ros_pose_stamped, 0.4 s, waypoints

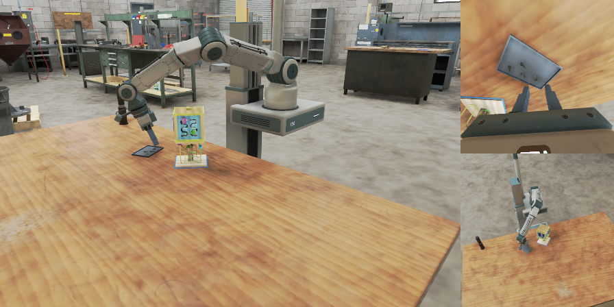R -202 -500 801, 17 31 -94, -88 48 0, 32. Base. Camera 907 -1250 1231, -64 69 -35, 74 68 0
pose: {position: {x: -0.2021, y: -0.5000, z: 0.8008}, orientation: {x: -0.500, y: 0.847, z: 0.092, w: 0.155}}
gripper: {position: 0.0318}
base: {forward: 0.0000, left: 0.0000, turn_left: 0.000}

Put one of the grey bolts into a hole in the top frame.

pose: {position: {x: -0.2007, y: -0.5002, z: 0.7960}, orientation: {x: -0.500, y: 0.847, z: 0.092, w: 0.155}}
gripper: {position: 0.0278}
